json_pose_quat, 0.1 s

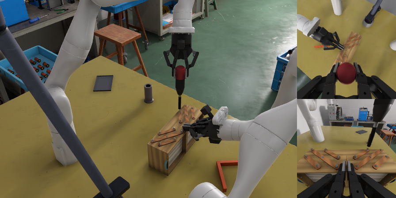R 388 -31 144, -13 92 -37, 99 14 0, 4. L 453 66 322, -40 -29 -87, -59 81 0, 35. Camera -348 -544 945, 57 56 -60, 68 -73 -4
{"right": {"position": [0.388, -0.031, 0.144], "rotation": [0.425, -0.541, -0.624, -0.370], "gripper": 0.004}, "left": {"position": [0.453, 0.066, 0.322], "rotation": [0.245, 0.299, -0.919, 0.079], "gripper": 0.035}}

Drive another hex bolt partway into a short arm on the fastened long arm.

{"right": {"position": [0.388, -0.032, 0.139], "rotation": [0.421, -0.543, -0.627, -0.366], "gripper": 0.007}, "left": {"position": [0.453, 0.066, 0.316], "gripper": 0.021}}
